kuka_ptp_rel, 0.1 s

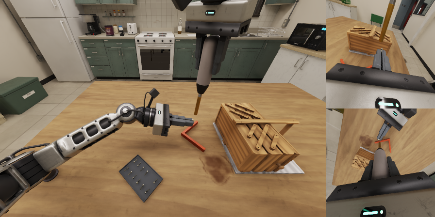R joints 128 25 -95 88 -63 104 -71, 423 -102 385, 9 -9 -99, 71 71 0, 36. L joints 46 30 -57 103 -70 39 -52, 414 -81 197, 0 -99 -17, -100 -1 3, 2. Torso joints 360. Base. Camera 126 2 485, 78 2 -62, 2 -100 0

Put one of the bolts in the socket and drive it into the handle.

R: GRIP(25.8)
L: PTP_REL {A1 -0.44, A2 -0.45, A3 0.49, A4 -0.40, A5 0.66, A6 0.23, A7 -1.22}
L: GRIP(0.0)
